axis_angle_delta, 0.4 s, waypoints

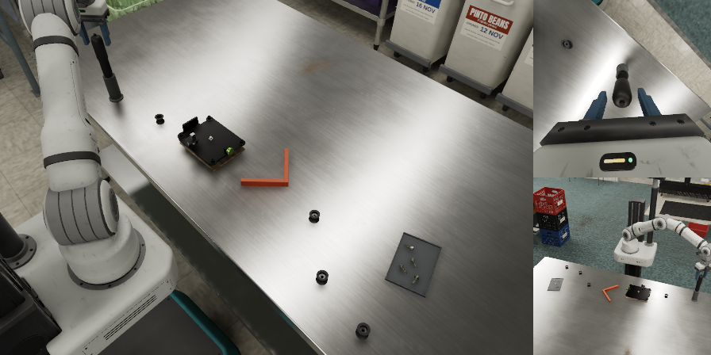R 431 591 218, 0 0 -100, -62 78 0, 56. Base. Camera -43 -594 923, 47 46 -75, 70 -72 -1

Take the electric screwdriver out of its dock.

position: 0.1 0.0 -4.7; rotation: 0.88 -0.46 0.14 0.1
base: 0.0 0.0 0.0
